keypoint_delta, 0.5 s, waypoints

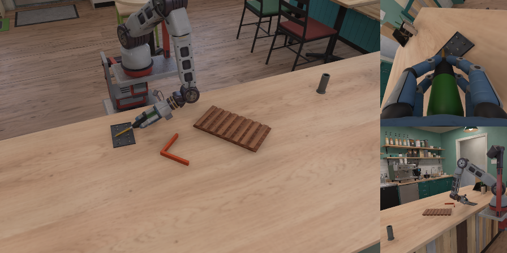R -219 868 1023, -86 44 -27, 9 64 76, 7, tips 20 -10 145, 18 13 146, -18 13 145, -18 -12 146. Base. Camera 928, 0 66 75, 100 0 0

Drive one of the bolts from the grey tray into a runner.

R498499499500506505499496494t498513494i500477490m500481490r500521489 B500500500
